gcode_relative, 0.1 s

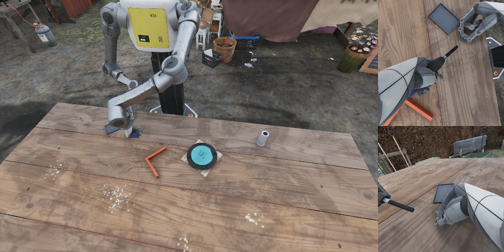R 483 -125 10, 61 35 -71, 49 -87 -1, 0, tips 19 44 122, 20 56 123, 7 48 68, -12 46 60. L 596 37 82, -46 63 -63, -16 64 75, 0, tips 25 -81 122, 25 -82 98, 5 -51 83, -12 -38 77. Base. Camera 1152 409 870, -62 -12 -78, -16 99 -2

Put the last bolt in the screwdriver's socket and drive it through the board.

T2 G91 G1 X-3.9 Y-7.1 Z-9.0 A-0.2 B0.7 C0.5 S0.0
